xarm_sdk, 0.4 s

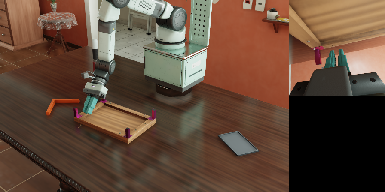R 522 -83 60, 70 17 -70, -16 98 8, 11. Camera 1365 983 815, -67 -58 -46, -65 76 0
arm.set_servo_cartesian([521.9, -83.4, 60.4, 173.7, 45.5, -175.3])
arm.set_gripper_position(100)

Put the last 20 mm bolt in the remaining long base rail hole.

arm.set_servo_cartesian([538.8, -36.8, 67.3, 159.1, 40.1, -177.3])
arm.set_gripper_position(127)
